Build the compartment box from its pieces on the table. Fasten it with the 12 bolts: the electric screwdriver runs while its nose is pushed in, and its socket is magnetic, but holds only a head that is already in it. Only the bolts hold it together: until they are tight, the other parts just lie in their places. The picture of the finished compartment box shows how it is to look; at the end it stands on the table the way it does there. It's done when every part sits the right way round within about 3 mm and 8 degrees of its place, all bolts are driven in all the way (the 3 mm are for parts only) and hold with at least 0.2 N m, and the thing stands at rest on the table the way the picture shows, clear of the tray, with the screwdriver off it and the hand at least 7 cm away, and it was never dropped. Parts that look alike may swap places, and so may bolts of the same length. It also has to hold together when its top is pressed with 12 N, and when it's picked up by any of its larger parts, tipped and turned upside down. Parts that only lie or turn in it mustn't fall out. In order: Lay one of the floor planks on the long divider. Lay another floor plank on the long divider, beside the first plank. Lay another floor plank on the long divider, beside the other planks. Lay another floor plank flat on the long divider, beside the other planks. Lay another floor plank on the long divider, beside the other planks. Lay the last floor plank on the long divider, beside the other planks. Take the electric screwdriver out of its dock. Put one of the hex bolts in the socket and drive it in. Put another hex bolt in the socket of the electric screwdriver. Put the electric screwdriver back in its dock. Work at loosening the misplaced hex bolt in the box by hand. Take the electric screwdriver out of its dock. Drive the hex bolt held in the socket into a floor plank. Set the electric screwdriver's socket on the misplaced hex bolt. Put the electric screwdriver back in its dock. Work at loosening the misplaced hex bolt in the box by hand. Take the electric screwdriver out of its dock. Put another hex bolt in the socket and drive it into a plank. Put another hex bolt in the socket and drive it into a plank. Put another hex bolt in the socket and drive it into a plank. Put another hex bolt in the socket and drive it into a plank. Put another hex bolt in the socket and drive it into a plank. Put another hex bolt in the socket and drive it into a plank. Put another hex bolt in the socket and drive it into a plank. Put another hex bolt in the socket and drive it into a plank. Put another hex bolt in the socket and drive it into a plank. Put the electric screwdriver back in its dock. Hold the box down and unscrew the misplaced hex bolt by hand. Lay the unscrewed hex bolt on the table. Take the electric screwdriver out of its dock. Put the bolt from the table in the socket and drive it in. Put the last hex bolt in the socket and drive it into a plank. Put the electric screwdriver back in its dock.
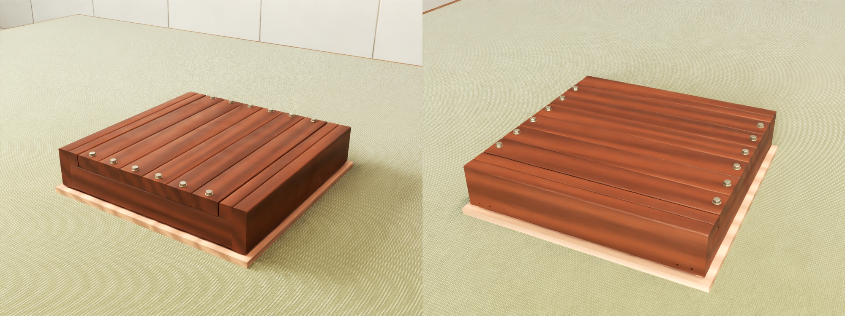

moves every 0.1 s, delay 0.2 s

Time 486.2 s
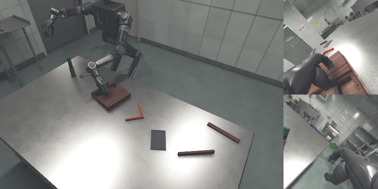C544 R290700651489595471466469411036t515521624i524573626m506572625r490540566l479539560e294691759 L428752515522595478436531570036t515479624i524429626m507428626r490460566l479461560e450713606

L502499499t500499500
L502499499
L502499498
L503499498
hold
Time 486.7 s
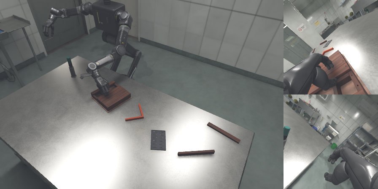C544 R290700651489595471466469411036t515521624i524573626m506572625r490540566l479539560e294691759 L428753515522595478436531570036t515479625i524429626m507428626r490460566l479461560e450713606

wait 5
Lt500498500
L501495501
L500488503t500497499
L500475503
L501464502
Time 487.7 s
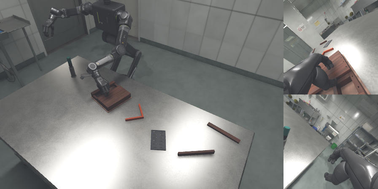C544 R290700651489595471466469411036t515521624i524573626m506572625r490540566l479539560e294691759 L428753514522595478436531570036t515479625i524429626m507428626r490460566l479461560e450713606

L501462501t500501501
L501469500t500502501
L501480500
hold
hold
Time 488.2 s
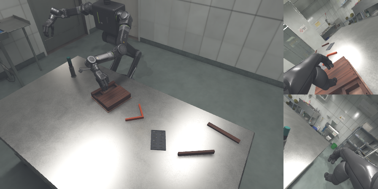C544 R290700651489595471466469411036t515521624i524573626m506572625r490540566l479539560e294691759 L429737515521595478436531570035t515478625i524429626m507428626r490460566l479461560e452710604

hold
hold
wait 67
L500499501t500496500i500503500m499503500
L494499506502503501500t500495499m499503499
L487499512505506503500t501489498i500505499m500506498r500500498l500500498
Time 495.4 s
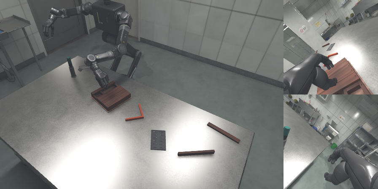C544 R290700651489595471466469411036t515521624i524573626m506572625r490540566l479539560e294691759 L428736515522595478436531570035t515478625i524429626m507428626r490460566l479461560e452710603

L479499519507510504500t500499500i500501500m500502500r499500500l500500499
L473499524509513505500l500500501e504507503
L471500527510515506500m500499501r500500501l500500501
L471501527510516506500
L472501527510515506500t500501500
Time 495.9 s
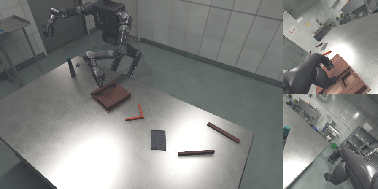C544 R290700651489595471466469411036t515521624i524573626m506572625r490540566l479539560e294691759 L418736523513598485446519582026t515473624i524432625m506432625r490460566l479461560e453712605

L476501525509513506500
L482499519507511505500
L488499514505508503500
L495500508503504502500
L499500503
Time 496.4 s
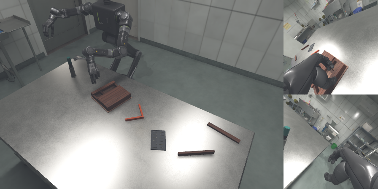C544 R290700651489595471466469411036t515521624i524573626m506572625r490540566l479539560e294691758 L405737535501600498466502594028t515475624i524432626m506432625r490460566l479461560e453716607

L501499500
hold
hold
B500501500
B500504500
B499508499
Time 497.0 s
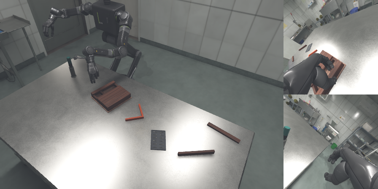C544 R290700651489595471466469411036t515521624i524573626m506572625r490540566l479539560e294691758 L404737537500600500468500595028t515475624i524432626m506432625r490460566l479461560e453717607

B498513498
B497517497
B497522497
B497526497
B496531496
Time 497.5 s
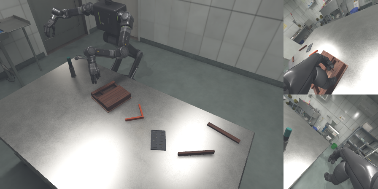C544 R294700649489595471466469411036t515521624i524573626m506572625r490540566l479539560e299691757 L408737534500600500469500595028t515475624i524432626m506432625r490460566l479461560e457717605

B495535495
B495538495
B495542494
B494546494
B493551493
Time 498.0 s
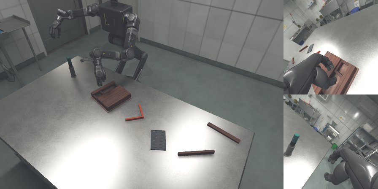C544 R308700643489595471464469412036t515521624i524573626m506572625r490540566l479539560e315691751 L420737527500600500470500595028t515475624i524432626m506432625r490460566l479461560e471717597

B493554493
B493556492
B492559492
B492562492
B492566492
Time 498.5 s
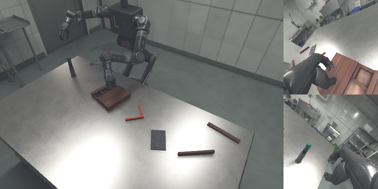C544 R331700634488595471462469413036t515521624i524573626m506572625r490540566l479539560e341691741 L440737515500600500473500596028t515475624i524432626m506432625r490460566l479461560e492717583

B492567491
B491569490
B491571490
B491572491
B491573491
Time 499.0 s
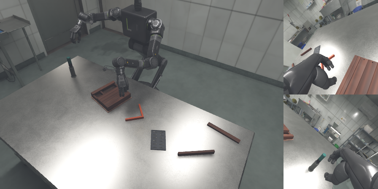C544 R360700621487595472459469414036t515521624i524573626m506572625r490540566l479539560e374691728 L465737498500600500476500597028t515475624i524432626m506432625r490460566l479461560e519717565

B490574490
B490576489
B490576489
B491576490
B491576490
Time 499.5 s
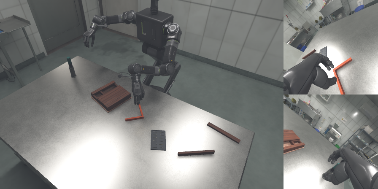C544 R393700605486595472456469416036t515521624i524573626m506572625r490540566l479539560e410691711 L493737478500600500480500598028t515475624i524432626m506432625r490460566l479461560e550717543

B491576490
B490575490
B490573490
B491572490
B491571491
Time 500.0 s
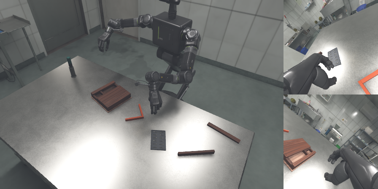C544 R425700587485595473453469417036t515521624i524573626m506572625r490540566l479539560e446691693 L521737457500600500483500599028t515475624i524432626m506432625r490460566l479461560e580717519

B491570491
B492567491
B492565491
B492563492
B492559492
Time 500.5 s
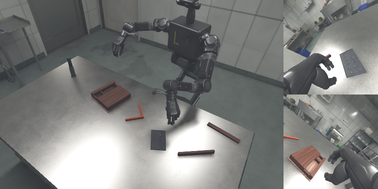C544 R455700570484595473450469419036t515521624i524573626m506572625r490540566l479539560e479691675 L545737436500600500487500599028t515475624i524432626m506432625r490460566l479461560e606717497

B493556492
B493553493
B493550493
B494547494
B495543494
